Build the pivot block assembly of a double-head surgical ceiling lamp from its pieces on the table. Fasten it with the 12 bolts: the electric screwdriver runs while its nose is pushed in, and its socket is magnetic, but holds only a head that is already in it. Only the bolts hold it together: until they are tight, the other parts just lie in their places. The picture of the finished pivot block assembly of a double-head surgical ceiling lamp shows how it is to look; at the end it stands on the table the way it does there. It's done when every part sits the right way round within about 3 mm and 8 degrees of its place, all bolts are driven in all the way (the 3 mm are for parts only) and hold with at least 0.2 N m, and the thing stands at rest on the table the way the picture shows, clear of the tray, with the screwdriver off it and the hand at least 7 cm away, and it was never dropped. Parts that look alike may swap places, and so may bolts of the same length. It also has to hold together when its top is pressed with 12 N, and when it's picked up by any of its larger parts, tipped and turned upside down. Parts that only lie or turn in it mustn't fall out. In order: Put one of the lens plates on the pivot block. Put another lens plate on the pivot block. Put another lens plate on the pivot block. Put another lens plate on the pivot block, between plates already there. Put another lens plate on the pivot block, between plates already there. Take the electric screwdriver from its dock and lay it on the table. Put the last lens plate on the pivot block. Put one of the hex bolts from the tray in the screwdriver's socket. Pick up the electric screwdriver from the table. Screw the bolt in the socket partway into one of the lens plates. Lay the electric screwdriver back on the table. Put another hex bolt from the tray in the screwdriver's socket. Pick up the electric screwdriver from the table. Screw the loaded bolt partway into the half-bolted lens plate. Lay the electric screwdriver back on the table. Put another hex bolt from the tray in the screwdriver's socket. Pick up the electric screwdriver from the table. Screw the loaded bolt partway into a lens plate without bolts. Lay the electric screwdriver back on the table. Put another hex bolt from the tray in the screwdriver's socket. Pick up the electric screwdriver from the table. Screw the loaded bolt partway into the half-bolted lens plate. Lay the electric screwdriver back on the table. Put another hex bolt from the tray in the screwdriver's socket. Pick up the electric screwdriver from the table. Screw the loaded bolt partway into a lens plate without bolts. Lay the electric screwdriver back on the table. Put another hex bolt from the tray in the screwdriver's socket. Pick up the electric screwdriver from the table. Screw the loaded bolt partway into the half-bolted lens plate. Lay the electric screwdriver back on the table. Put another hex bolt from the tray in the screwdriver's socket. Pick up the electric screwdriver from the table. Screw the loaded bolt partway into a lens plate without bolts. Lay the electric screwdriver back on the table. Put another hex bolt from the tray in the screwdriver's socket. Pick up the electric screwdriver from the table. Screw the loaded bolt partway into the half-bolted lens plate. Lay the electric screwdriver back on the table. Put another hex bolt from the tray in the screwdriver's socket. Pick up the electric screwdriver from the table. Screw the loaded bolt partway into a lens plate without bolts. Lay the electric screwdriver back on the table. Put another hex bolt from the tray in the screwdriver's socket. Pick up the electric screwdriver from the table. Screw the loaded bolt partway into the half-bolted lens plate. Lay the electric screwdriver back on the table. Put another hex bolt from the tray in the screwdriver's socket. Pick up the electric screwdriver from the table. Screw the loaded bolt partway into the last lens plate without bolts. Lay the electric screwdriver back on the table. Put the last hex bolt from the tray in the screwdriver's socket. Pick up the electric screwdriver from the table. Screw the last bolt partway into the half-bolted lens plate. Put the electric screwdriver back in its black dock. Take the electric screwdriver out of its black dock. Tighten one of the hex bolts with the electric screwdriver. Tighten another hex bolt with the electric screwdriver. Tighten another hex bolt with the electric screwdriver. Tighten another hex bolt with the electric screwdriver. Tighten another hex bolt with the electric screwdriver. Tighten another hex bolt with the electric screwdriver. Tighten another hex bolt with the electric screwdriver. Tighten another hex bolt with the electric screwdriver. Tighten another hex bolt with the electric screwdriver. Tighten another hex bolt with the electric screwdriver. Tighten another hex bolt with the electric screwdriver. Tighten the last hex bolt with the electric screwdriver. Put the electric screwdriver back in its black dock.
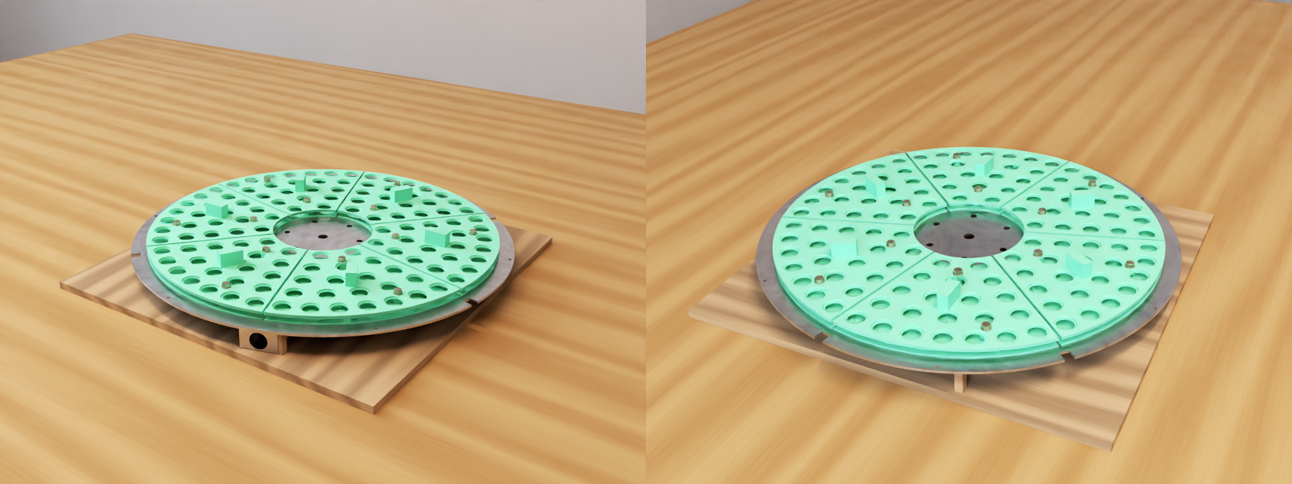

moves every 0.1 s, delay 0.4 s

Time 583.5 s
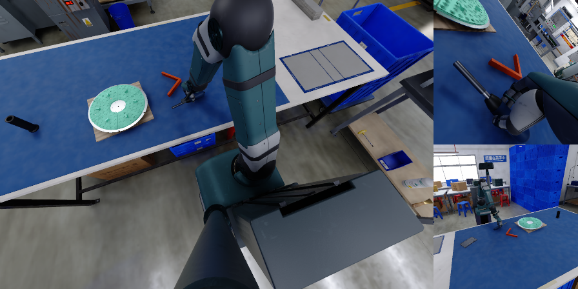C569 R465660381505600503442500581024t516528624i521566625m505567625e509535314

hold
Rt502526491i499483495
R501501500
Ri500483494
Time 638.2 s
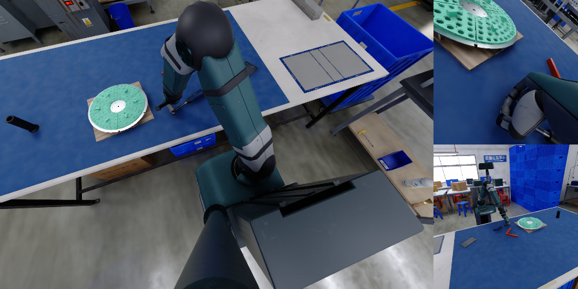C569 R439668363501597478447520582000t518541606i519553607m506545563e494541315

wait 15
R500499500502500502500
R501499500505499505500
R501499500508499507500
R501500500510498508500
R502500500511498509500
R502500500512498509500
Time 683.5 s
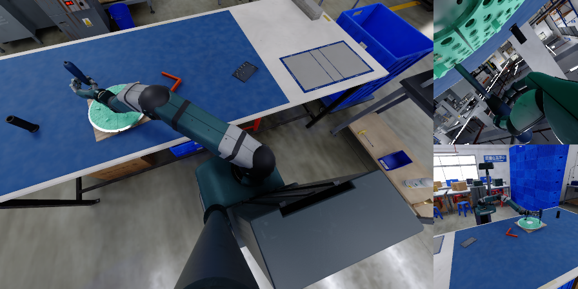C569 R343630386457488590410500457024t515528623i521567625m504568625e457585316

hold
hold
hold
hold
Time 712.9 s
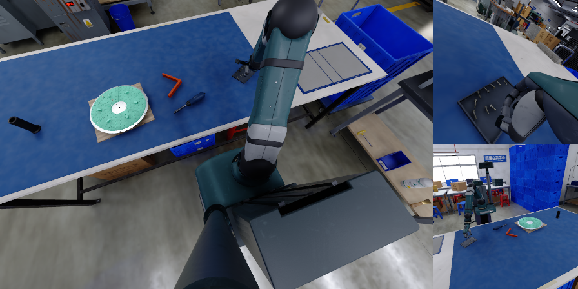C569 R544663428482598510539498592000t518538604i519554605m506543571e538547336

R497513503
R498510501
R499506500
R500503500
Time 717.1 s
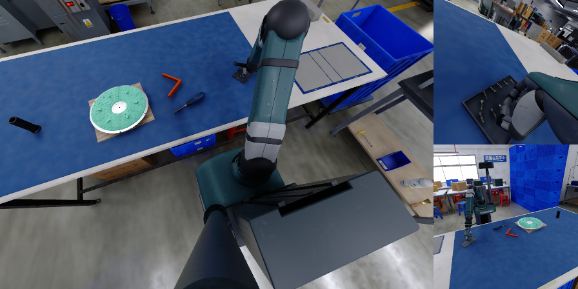C569 R542669431481598510538498593000t518541606i519553608m507545563e538552340

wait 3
R500499500
R500492501
R498482501500499499500
R491471499498494497500
R483465496494488494500
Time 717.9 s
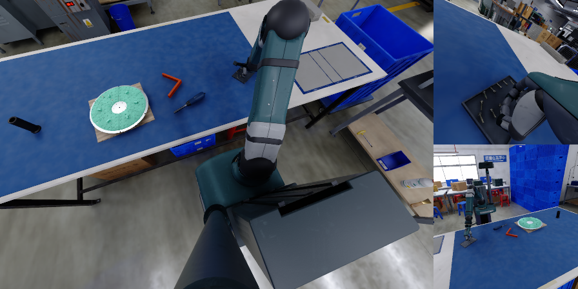C569 R542668431481598510538498593000t518541606i520553607m507545563e538552340

R471473494490480490500
R461487493488473487500
R455497493487469486500
R454499492487467486500
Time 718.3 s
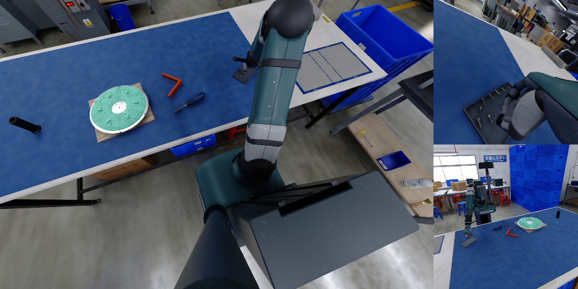C569 R540660431484598507532499595000t518541606i520553607m507545563e537548337

R454500490488466487500
R455500488488466488500
R454500486488465488500
R453501484488464489500
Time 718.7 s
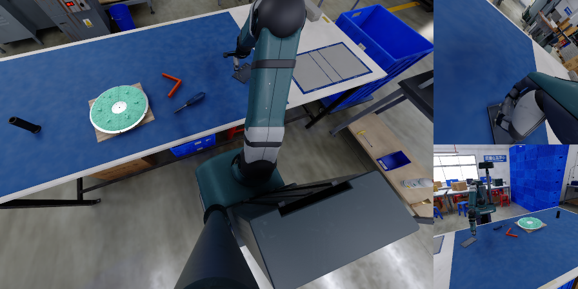C569 R525654427504599487495513599000t518541606i520553607m507545563e531545334

R454502482489464490500
R456501482489464491500
R459501481489463491500
R460501479489463492500
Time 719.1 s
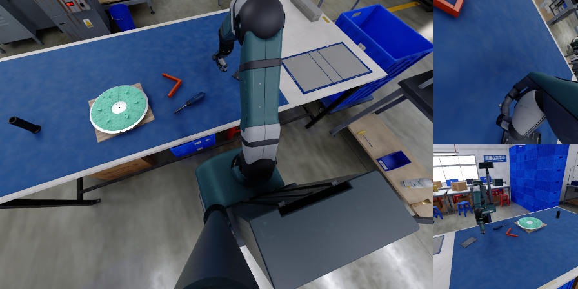C569 R508654422530593479452534581000t518541606i520553607m507545563e522548337

R461501477488463493500
R463500476488463493500
R465500475488462494500
R466499474488462495500
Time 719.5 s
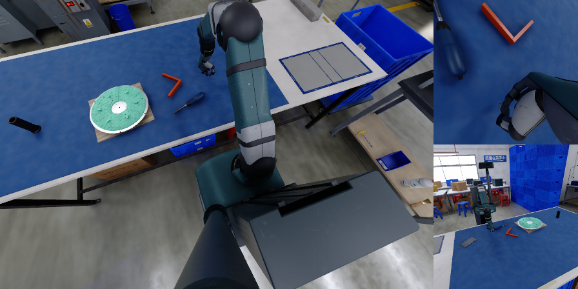C569 R491654414552585487424552539000t518541606i520553607m507545563e512552338

R467499473487463496500
R469500472486463496500
R470501471486463497500
R471500471485463498500
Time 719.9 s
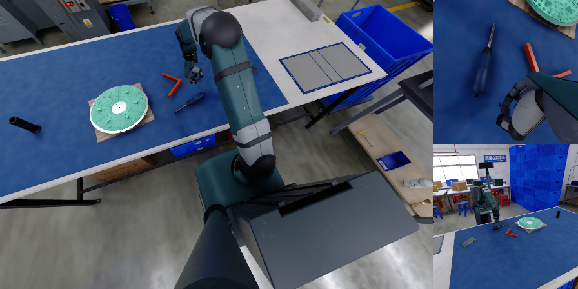C569 R476654405561579505422561485000t518541606i520553607m507545563e502556338

R473499470484463498500
R474499471484464499500
R475500471483465500500
R476500470482465500500
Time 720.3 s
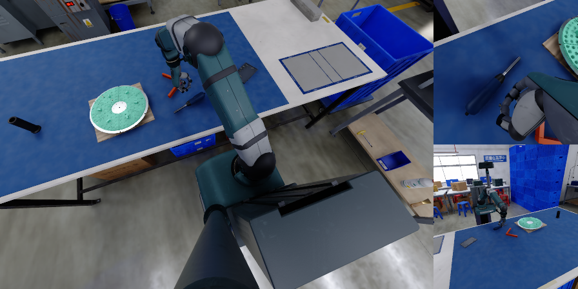C569 R462654394557579523447556437000t518541606i520553607m507545563e492559336

R478499469481466500500
R480500468480467500500
R481500469479468500500
R481502470479470501500
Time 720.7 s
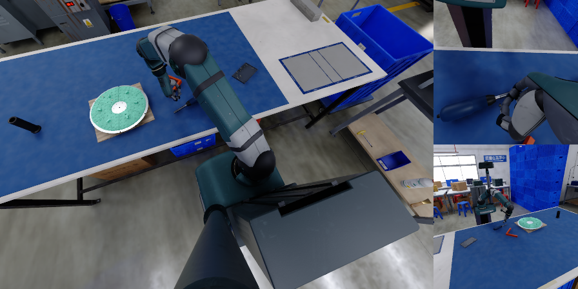C569 R450654381543585530490537408000t518541606i520553607m507545563e483563333

R485508475483476501500
R489516482487483501500
R493524491491490500500
R496528497495495500500
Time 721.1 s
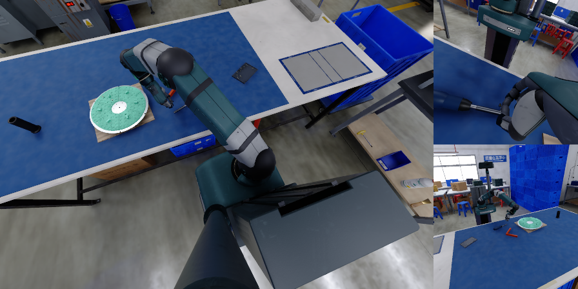C569 R441654368529593521535510407000t518541606i520553607m507545563e475568328

R499525499
R500517500
R500509500i500497499
hold
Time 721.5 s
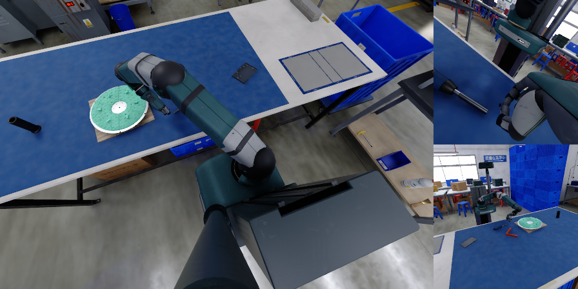C569 R436661360525596510555495417000t518541606i520553607m507545563e469575326

hold
hold
hold
hold
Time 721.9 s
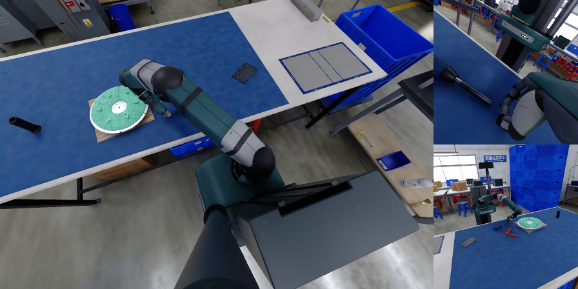C569 R436668360525596510556494417000t518541606i519553607m507545563e467580327

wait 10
R501500500t501505497i501496498
R503502501498500499500t501507496i501495497
R505503502496500497500
R506505504495500497500i501494497
R506504504497500498500
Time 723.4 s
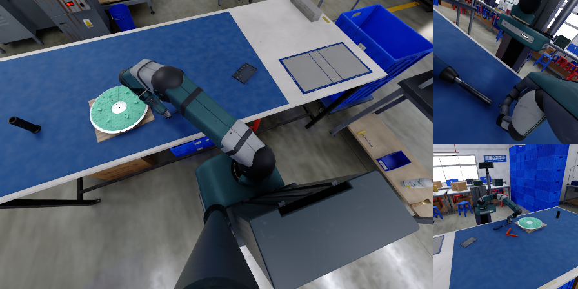C569 R436668360525596510556494417000t518541606i519553608m507545563e467580327

R505502503
R503501502
R502501501500500500500
R502501501
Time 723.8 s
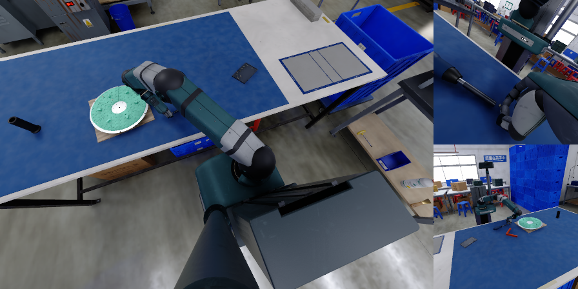C569 R438669361528596505556488418000t518541606i519553608m507545563e467583329

hold
R501500501
R501500501503500503500
R501500501506501506500
